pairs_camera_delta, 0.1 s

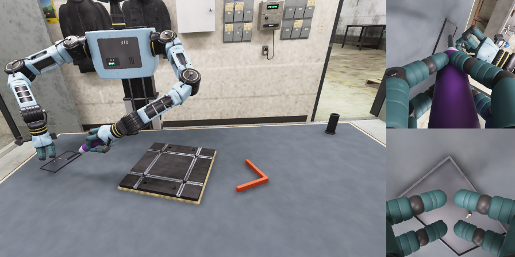R -650 140 923, 3 90 43, -52 -35 78, 6, tips 19 -11 109, 19 11 109, -19 11 109, -19 -11 109. L -410 66 823, -85 41 34, -53 -63 -57, 0, tips 21 6 128, 19 -10 129, -19 -11 130, -19 13 130. Base. Camera 548, -5 -89 -46

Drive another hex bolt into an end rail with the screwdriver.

R: position x=+4 y=-5 z=+4 rotation rx=-0.4 ry=-16.5 rz=-8.5 grip=+1 thumb thumb_x=+0 thumb_y=+0 thumb_z=+0 index index_x=+0 index_y=+1 index_z=+0 middle middle_x=+0 middle_y=+0 middle_z=+0 ring ring_x=+0 ring_y=+0 ring_z=+0 | L: position x=+27 y=-16 z=-24 rotation rx=-11.6 ry=+9.4 rz=-1.6 thumb thumb_x=-2 thumb_y=-9 thumb_z=-4 index index_x=+0 index_y=+19 index_z=-10 middle middle_x=+0 middle_y=+22 middle_z=-12 ring ring_x=+0 ring_y=-23 ring_z=-12 | base forward=+0 left=+0 turn_left=+0.0
